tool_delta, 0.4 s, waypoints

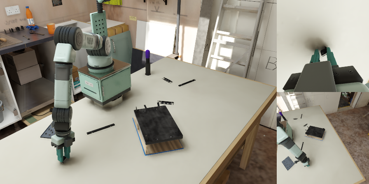R -373 813 829, -12 98 -16, -57 -20 -80, 27. Camera 838, -2 50 87, 100 3 0

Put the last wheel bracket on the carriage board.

R500517495512501500499
